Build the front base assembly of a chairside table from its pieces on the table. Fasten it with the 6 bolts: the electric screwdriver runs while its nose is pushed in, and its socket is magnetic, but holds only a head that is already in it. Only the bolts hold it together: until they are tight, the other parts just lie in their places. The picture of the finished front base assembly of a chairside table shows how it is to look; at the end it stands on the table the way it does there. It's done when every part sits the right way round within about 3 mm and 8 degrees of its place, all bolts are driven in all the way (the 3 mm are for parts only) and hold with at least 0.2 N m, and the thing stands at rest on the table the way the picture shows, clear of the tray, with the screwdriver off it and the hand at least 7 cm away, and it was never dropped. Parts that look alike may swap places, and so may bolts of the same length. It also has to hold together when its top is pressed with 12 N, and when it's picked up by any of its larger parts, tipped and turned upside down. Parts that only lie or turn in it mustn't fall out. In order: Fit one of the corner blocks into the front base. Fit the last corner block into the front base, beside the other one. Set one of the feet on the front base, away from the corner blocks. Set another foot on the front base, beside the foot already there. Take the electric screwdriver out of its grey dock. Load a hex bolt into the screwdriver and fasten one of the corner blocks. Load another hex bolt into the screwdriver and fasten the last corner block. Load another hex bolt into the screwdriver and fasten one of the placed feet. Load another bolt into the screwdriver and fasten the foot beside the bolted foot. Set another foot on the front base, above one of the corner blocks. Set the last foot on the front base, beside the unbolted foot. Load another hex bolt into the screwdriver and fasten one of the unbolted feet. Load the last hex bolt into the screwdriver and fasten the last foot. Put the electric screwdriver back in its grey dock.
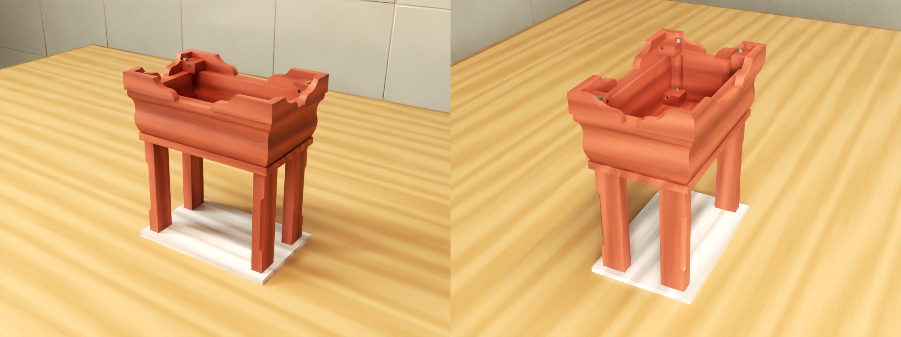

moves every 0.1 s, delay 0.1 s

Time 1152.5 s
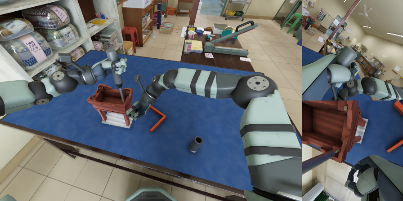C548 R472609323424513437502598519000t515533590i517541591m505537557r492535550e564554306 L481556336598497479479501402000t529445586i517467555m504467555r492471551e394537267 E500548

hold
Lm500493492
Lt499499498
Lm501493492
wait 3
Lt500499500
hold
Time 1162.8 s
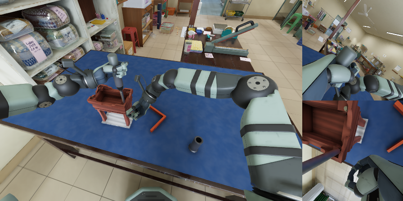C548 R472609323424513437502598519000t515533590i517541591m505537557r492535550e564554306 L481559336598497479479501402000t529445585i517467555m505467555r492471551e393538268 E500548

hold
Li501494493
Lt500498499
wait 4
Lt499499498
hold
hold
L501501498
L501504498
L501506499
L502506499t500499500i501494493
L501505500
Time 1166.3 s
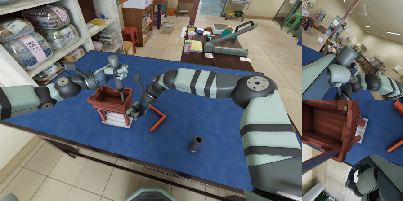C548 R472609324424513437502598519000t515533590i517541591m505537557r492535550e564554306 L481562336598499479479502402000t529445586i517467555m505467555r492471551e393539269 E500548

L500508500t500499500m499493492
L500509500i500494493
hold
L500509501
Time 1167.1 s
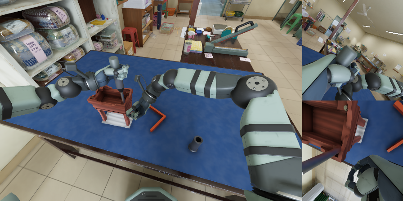C548 R472609324424513437502598519000t515533590i517541591m505537557r492535550e563554307 L481562337598499479479503402000t529445586i517466555m504467555r492471551e393539270 E500548

Lt500498499
L499509501
hold
Li501494493r499491493
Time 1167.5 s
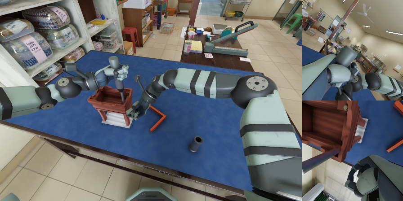C548 R472609324424513437502598519000t515533590i517541591m505537557r492535550e563554307 L481562337598499479479502402000t529445586i517466555m504467555r492471551e393539270 E500548

L499509501
hold
L500509501
hold
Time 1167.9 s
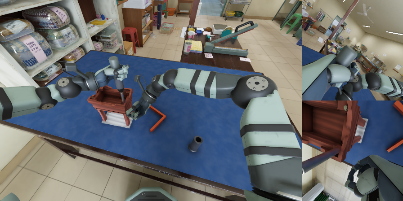C548 R472609324424513437502598519000t515533590i517541591m505537557r492535550e563554307 L481562337598499479479503402000t529445586i517466555m504467555r492471551e393539270 E500548

L499509501
Lt499499498
L499509500
hold
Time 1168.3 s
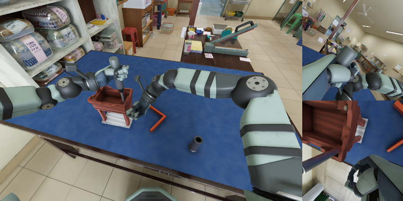C548 R472609324424513437502598519000t515533590i517541591m505537557r492535550e563554307 L481563337598499479479503402000t529445585i517466555m504467555r492471551e394539270 E500548

L499510501
hold
L499509501
Lt500500501m500493492
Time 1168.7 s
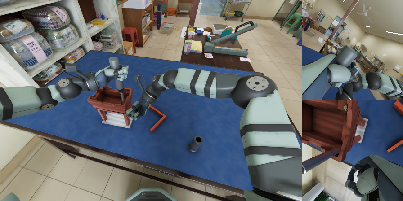C548 R472609324424513437502598519000t515533590i517541591m505537557r492535550e563554307 L481563337598499479479503402000t529445584i517467555m504467555r492471551e393539270 E500548

hold
hold
L500510500
hold
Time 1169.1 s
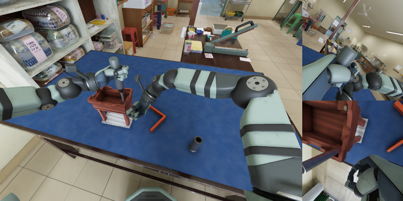C548 R472609324424513437502598519000t515533590i517541591m505537557r492535550e563554306 L481563337598499479479503402000t529445586i517467555m505468555r492470552e393539270 E500548

hold
hold
L499509501
hold
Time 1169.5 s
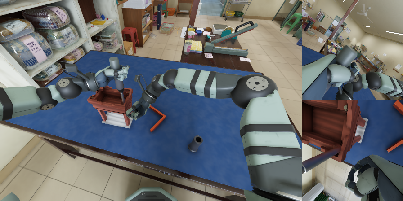C548 R472609324424513437502598519000t515533590i517541591m505537557r492535550e563554307 L481563337598500479479503402000t529445586i517467555m505468555r492470552e393539270 E500548

Lm500493493
hold
hold
Li500494493
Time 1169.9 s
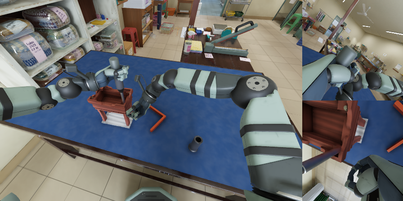C548 R472609324424513437502598519000t515533590i517541591m505537557r492535550e563554307 L481563336598500479479503402000t529445586i517467555m505468555r492470552e393539270 E500548

Lt499499499
hold
Lr498492492
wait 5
Lt500499500r499491492
hold
hold
Li501494494r500491492
hold
Lm499493494
hold
hold
hold
L499506501t499498499
L499502501
L497499502498500497500
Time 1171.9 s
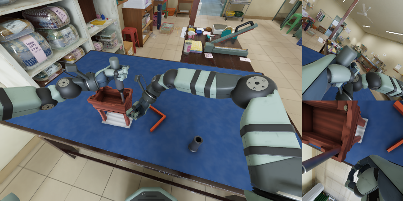C548 R472609324424513437502598519000t515533590i517541591m505537557r492535550e563554306 L481563336598500479479503402000t529445586i517467555m504467555r492470551e393539270 E500548

L495497501498500495500i500493494m500493493r498492491
L491498501498500493500
L488499502498500492500
L485499503497500491500
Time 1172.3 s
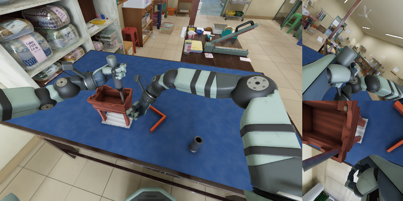C548 R472609324424513437502598519000t515533590i517541591m505537557r492535550e564554306 L479561337598493479479502402000t529445586i517466555m504467555r491471551e392541269 E500548

L483499503497500489500t500499498
L481500503497500488500
L480501503497500487500r500491492
L478502504497500486500m501493493
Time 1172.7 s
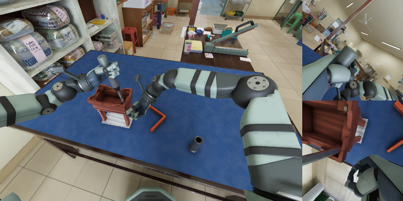C548 R472609324424513437502598519000t515533590i517541591m505537557r492535550e564554306 L471559338595477479479501402000t529445585i517466555m504467555r491471551e388548270 E500548

L477504504496500486500i501494494
L480504504497500487500
L484502503497500490500t499500500
L490496501498500495500
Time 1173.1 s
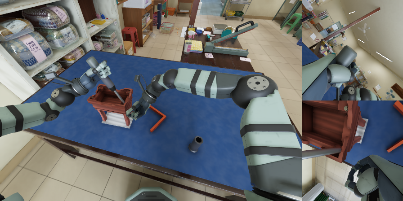C548 R472609323424513437502598519000t515533590i517541591m505537557r492535550e564554306 L462559341588457481480502402000t529444584i517466555m505467555r492471551e386557271 E500548

L495491499t500500501
L498492497
hold
L501498499500500500500i501494493m499493494
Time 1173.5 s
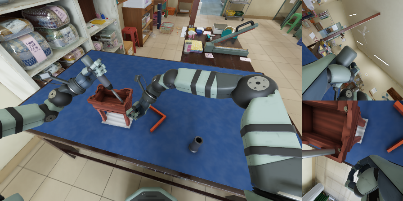C548 R473609323424513437502598519000t515533590i517541591m505537557r492535550e564554306 L458558341586453482480501402000t529445586i517467555m505468555r492471551e385558270 E500548

hold
L502499499
hold
Lt499499499
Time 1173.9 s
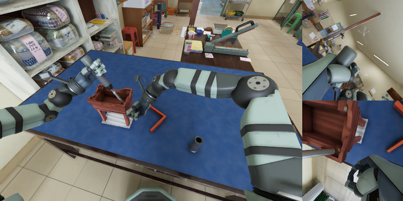C548 R473609323424513437502598519000t515533590i517541591m505537557r492535550e564554306 L458558341586452482480501402000t529445586i517467555m504467555r492471551e385558270 E500548

hold
hold
hold
hold
Lm501493493
hold
hold
hold
Li501493494
hold
hold
hold
hold
Lm499493494
hold
hold
Lr499492492
hold
hold
hold
hold
hold
Lm501493493
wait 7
Lt500499499
Lm499493494
hold
Lr499491492
Lt500499500i500494494
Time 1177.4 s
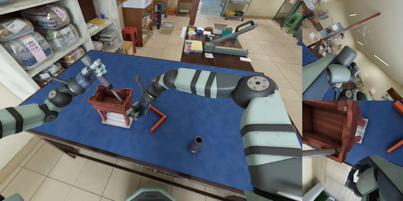C548 R473609323424513437502598519000t515533590i517541591m505537557r492535550e564554306 L458558341586452482480501402000t529445585i517467555m504467555r492471551e385558270 E500548

hold
hold
hold
Lm501493494
Lt499499499
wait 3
Lm500493493
hold
Li501494493 E486500
E459500
E425500
E397500
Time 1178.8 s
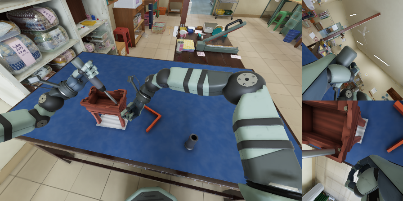C548 R464609320430513430500598519000t515533590i517541591m505537557r492535550e557554311 L448558336587452490489501401000t529445585i517467555m505468555r492471551e382558259 E494548

E383500
E388500
E410500
E444500
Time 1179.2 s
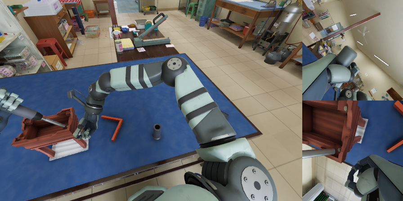C548 R426609293471513405491598517000t515533590i517541591m505537557r492535550e513554328 L405558300582452532537501407000t529445585i517467555m505468555r492471551e383558200 E467548

hold
Li501494494r500491492
hold
Lm499493494
